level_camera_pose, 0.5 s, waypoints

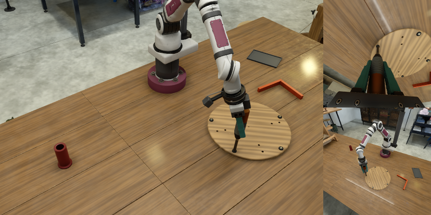R 264 746 728, 31 95 -1, 5 0 100, 32. Camera 867, 0 67 75, 100 -1 0
R566687432531595499505500600032

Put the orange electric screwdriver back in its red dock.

R566685432532595499505499600000
